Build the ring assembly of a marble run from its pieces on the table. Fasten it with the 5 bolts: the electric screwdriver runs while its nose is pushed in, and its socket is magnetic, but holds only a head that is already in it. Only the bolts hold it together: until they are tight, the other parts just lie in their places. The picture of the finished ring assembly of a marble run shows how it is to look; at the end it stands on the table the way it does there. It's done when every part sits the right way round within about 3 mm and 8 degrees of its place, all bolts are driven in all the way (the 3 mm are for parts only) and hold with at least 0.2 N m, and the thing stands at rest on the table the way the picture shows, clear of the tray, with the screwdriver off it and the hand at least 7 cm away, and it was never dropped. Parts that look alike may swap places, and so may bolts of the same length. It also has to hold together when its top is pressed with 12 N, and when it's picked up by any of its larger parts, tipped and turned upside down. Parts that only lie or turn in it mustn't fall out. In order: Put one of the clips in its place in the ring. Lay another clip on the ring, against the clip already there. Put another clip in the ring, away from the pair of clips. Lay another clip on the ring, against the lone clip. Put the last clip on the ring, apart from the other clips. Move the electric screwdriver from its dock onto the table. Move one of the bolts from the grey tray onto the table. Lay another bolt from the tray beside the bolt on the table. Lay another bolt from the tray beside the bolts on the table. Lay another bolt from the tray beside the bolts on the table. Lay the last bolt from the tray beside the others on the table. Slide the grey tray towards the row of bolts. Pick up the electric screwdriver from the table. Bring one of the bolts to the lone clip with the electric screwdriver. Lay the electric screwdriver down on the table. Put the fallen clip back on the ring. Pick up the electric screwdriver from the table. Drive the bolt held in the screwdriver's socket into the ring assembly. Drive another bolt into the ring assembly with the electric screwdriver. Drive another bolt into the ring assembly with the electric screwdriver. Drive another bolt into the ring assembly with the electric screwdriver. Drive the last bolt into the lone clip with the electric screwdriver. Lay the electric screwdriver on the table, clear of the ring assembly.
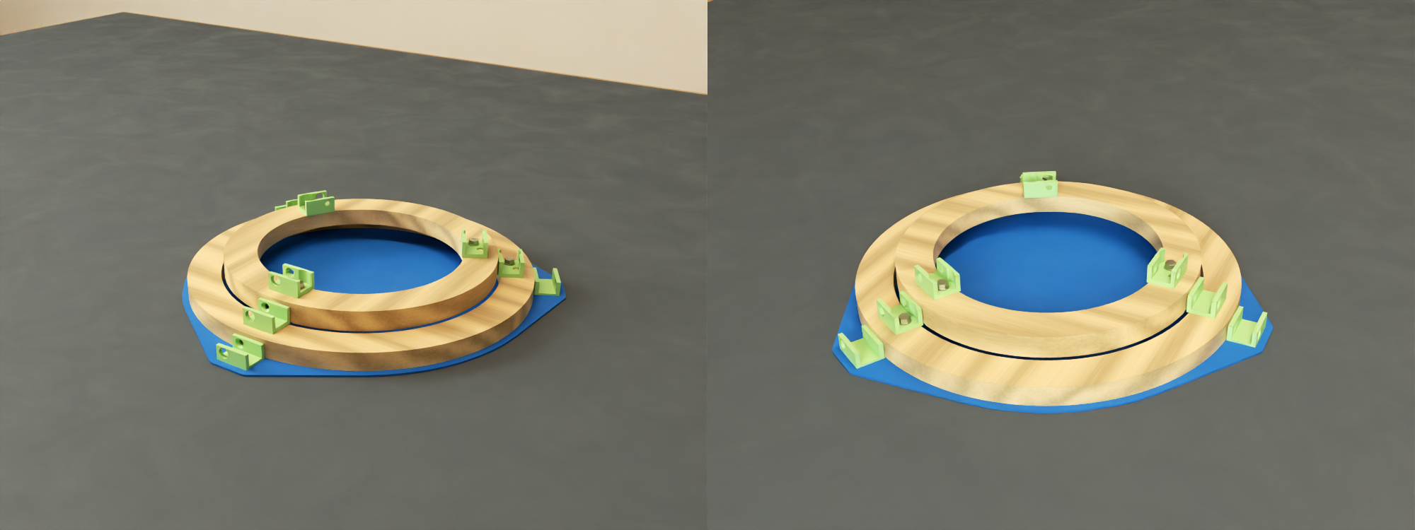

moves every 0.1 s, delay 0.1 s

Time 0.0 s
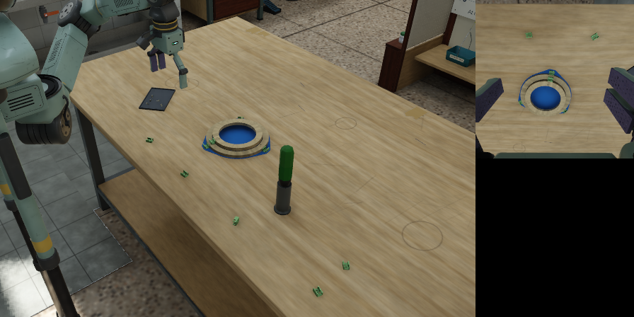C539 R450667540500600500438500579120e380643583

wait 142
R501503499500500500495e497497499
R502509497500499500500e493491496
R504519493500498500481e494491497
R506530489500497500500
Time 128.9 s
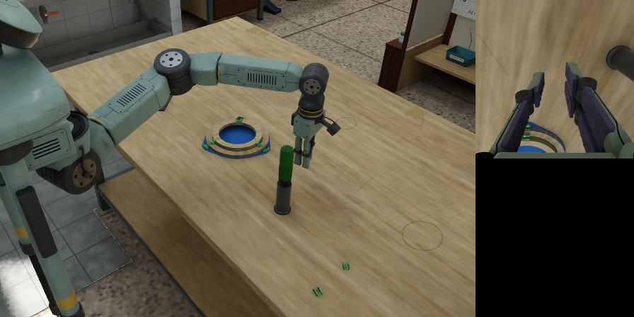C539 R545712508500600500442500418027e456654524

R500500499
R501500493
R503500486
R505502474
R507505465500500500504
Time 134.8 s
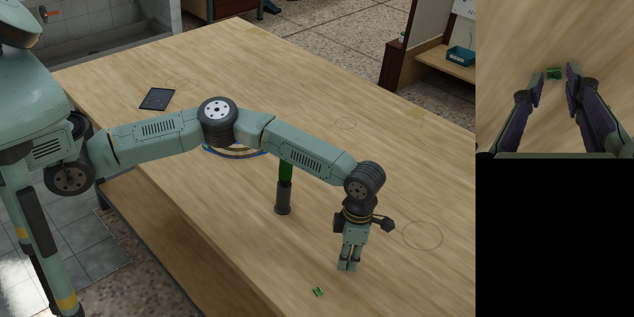C539 R564731432500600501493501400029e487664479

R500505500500499500496
hold
hold
hold
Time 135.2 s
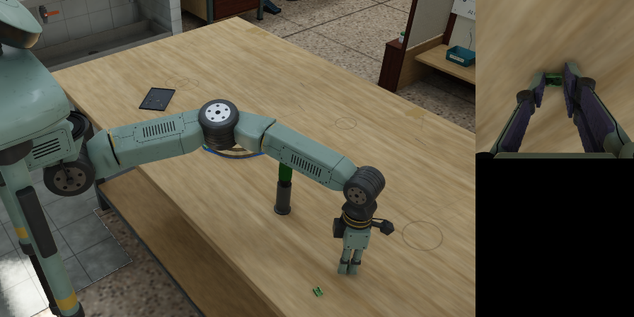C539 R564733432500600501495500400025e487665479

R500500500500500500487
hold
R500500500
hold
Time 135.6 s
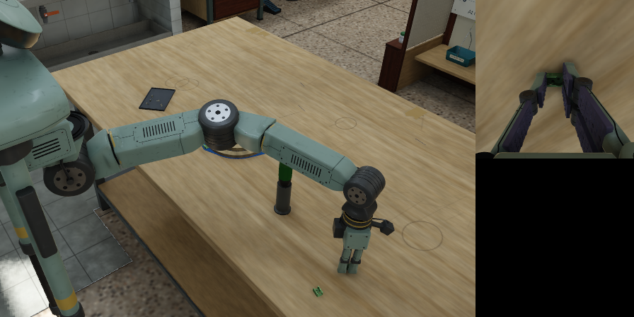C539 R564733432500600501495500400020e487665479

R500500500500500500492
hold
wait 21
R500498500
R499495501
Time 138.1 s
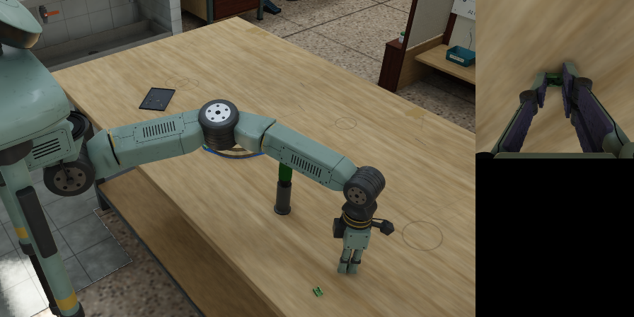C539 R564733432500600501495500400019e487665479

R499487502
R499477504500498500500
R499464507500497500500
R498454509500495500500
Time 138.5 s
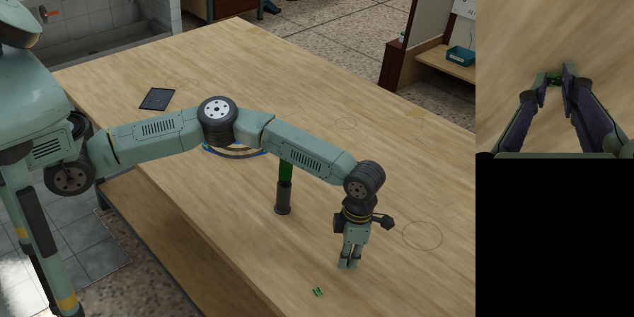C539 R563726433500600501496500400019e486660480

R497447511500494500500
R494448511500494500500
R494446511500494500500
R495447510500494501500
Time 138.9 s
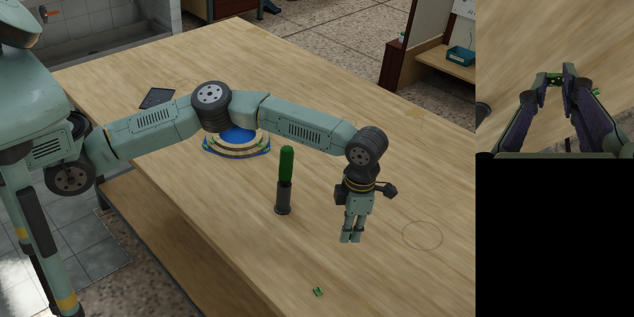C539 R562705438500600500504500400019e482650482

R496446510500493501500
R496445511500493501500
R494450514500492500500
R491458517500490500500
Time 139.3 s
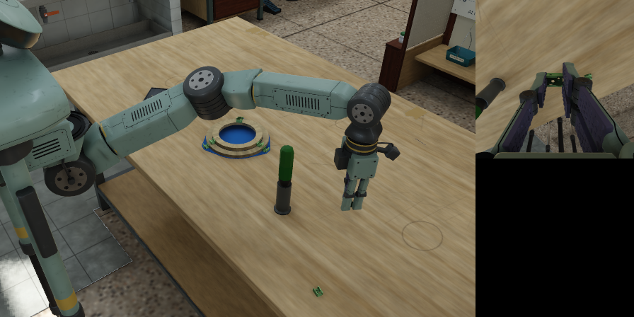C539 R560683442500600500514500401019e479640479

R487470525501485500500
R484481535500479500500
R481491544500474501500
R479498549500471501500
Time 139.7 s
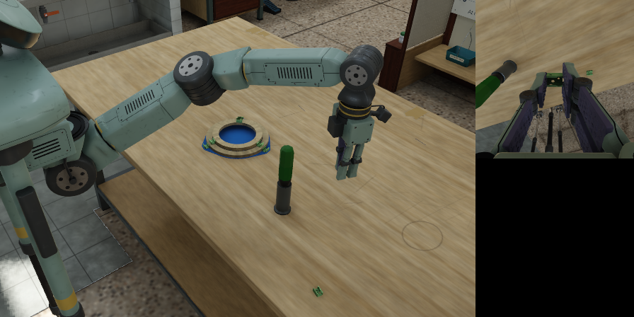C539 R554671453501600500537500407019e472634489

R478500550500469501500e476497542
R479500550500469500500
R481500551500470501500e478506536
R481501550500470501500
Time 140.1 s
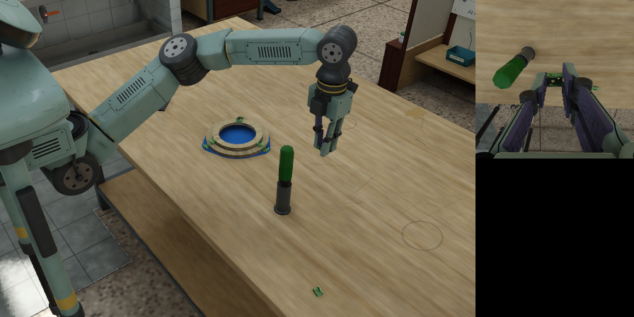C539 R546671474500600500573500432019e462633505

R479501550500469501500
R477500549500469500500e473502529
R477499550500469500500e474507529
R480501550500469500500
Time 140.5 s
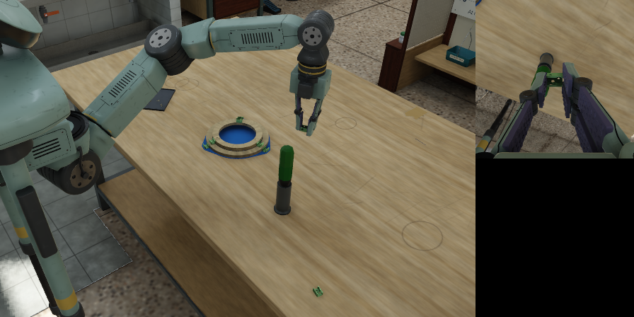C539 R537671495500600500595500470019e451635518

R481501549500470501500
R479500551500470501500
R478499551500470500500
R478499552500469500500
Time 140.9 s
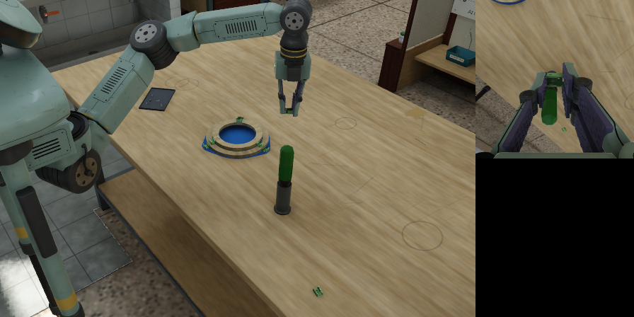C539 R528671515500600500599500512019e440634525

R480500550500470500500
R482501549500471501500
R484508545501473501500
R484518539501476500500
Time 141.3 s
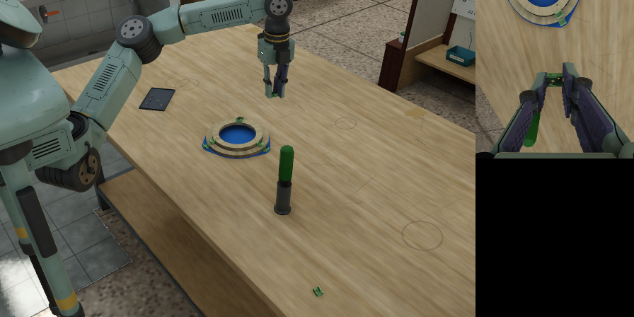C539 R520671536499600499585501553019e433634529

R487530528501483500500
R490541520500488500500
R494546513500492500500
R494550512500492500500
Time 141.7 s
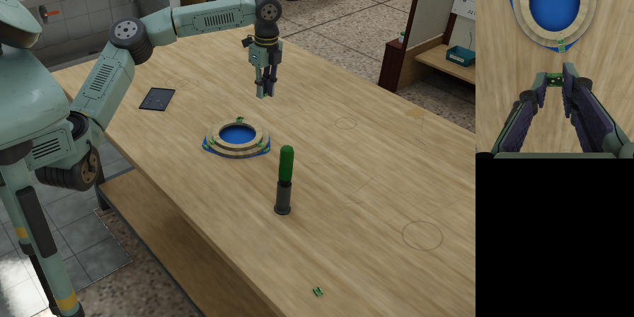C539 R516685547499600500571501571019e427639534

R494550511500493500500
R494555510500493500500
R496551509500494500500
R498547508500495500500e496524510
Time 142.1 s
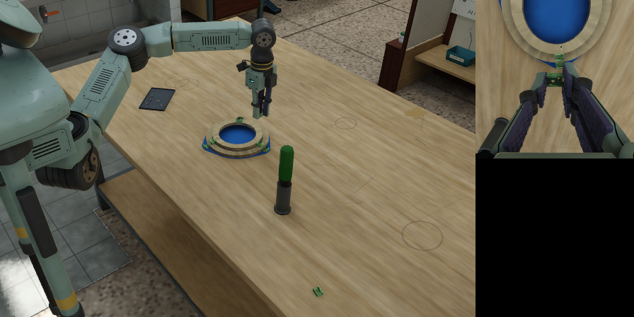C539 R513707551499600500563501578019e424648539

R499536507500496499500
R499526505500497499500
R499514503501498500500
hold
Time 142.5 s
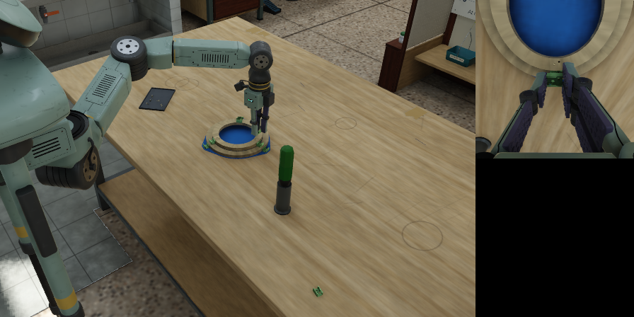C539 R513720553500600499559501581019e423654541

hold
hold
hold
hold
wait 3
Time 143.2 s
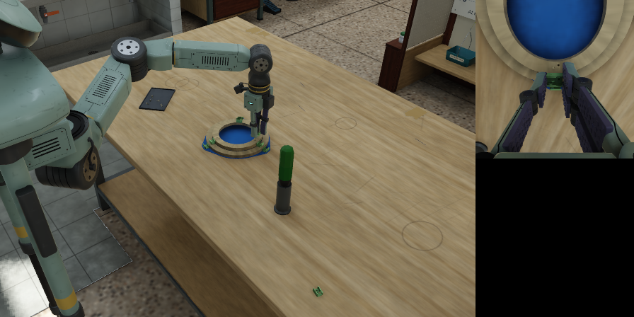C539 R513721553499600500559500581019e423654541

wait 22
R499501501
R498502501
R497505502
R497507503
R497509504
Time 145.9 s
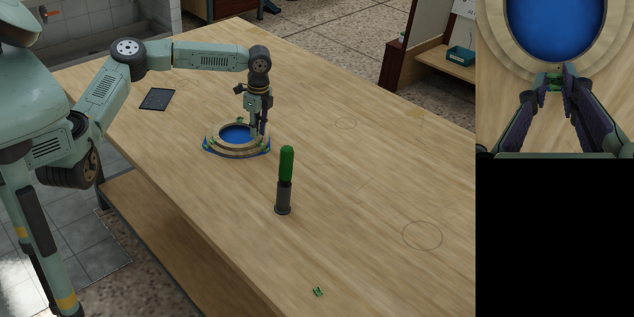C539 R512722554499600500559500581019e423654542

R497508503
R497507502
R498505501500500499500
R499503501
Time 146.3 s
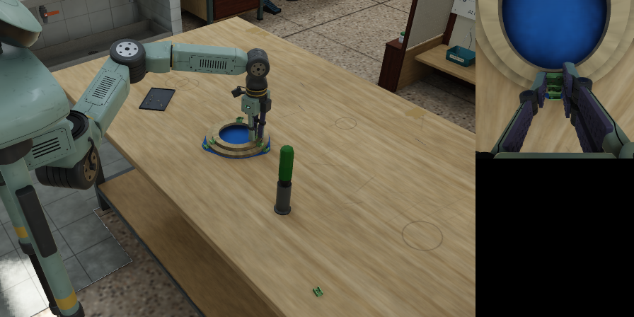C539 R511725555500600500559500581019e421656542

R500501500
hold
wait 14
R500502500
R500503500
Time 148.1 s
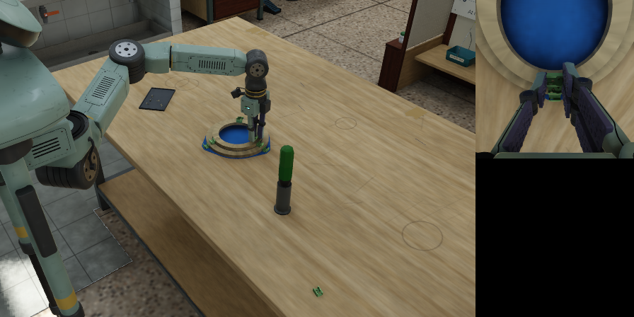C539 R511726555500600500559500581019e421656542

R500503500
R500503500
hold
hold
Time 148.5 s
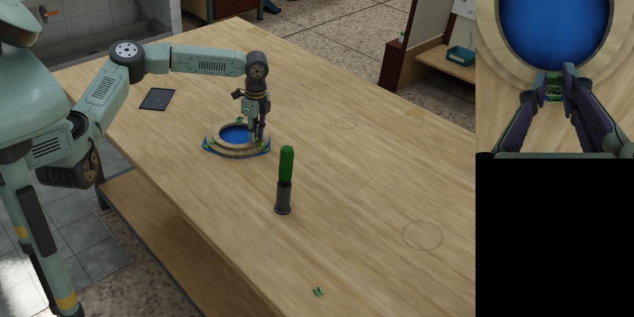C539 R511727555500600500559500581019e421656542

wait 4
R500501500500500501506
hold
R500501500500500500509
hold
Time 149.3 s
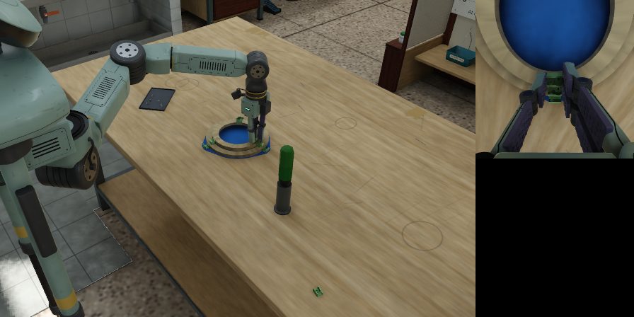C539 R511727555500600500559500581020e422656542

R500502501
hold
R500502501500499500515
R500502500500499500507
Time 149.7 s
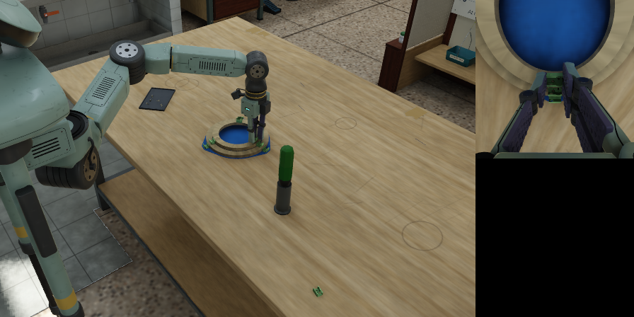C539 R511727555500600500559500581022e421657542

R501501500500500500500
hold
hold
hold
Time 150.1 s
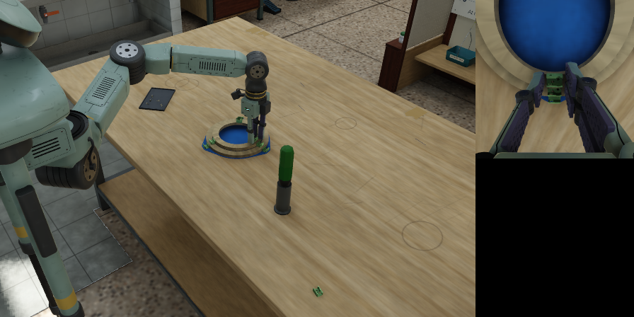C539 R511727555500600500558500581027e422657542

hold
hold
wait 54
R501499500
R501495499
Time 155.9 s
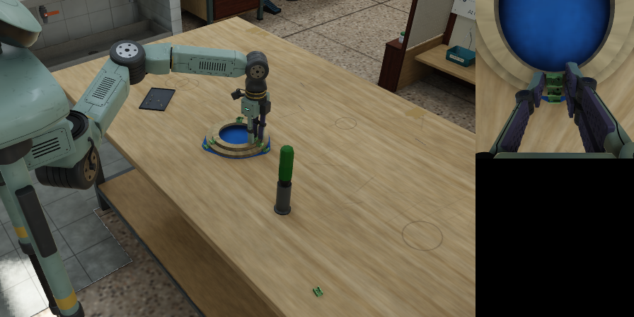C539 R511727555500600500558500581027e422656542

R501486498
R501476497500501500500
R502465495500502500500
R502457492500503500500
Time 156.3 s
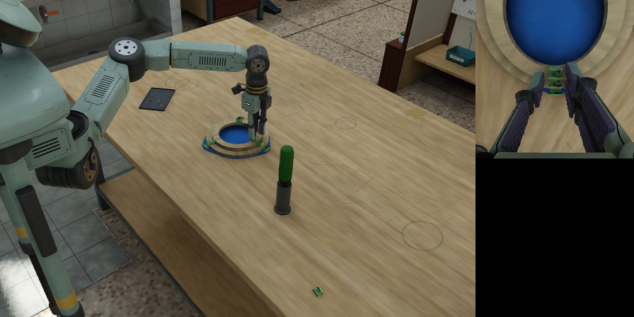C539 R511718554500600500559500581027e422652541

R502450490500504500500
R501447488500505500500
R501448487500506501500
R502449486500506501500
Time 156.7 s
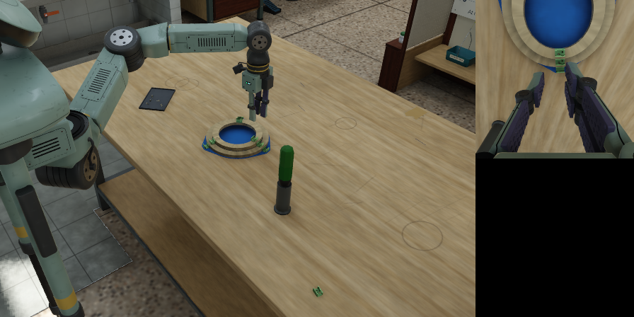C539 R512697550500600500565500576027e422642537

R503450485499506500500e508489492
R504451485499506500500e510494493
R504458481500508500500
R504465472500511501500
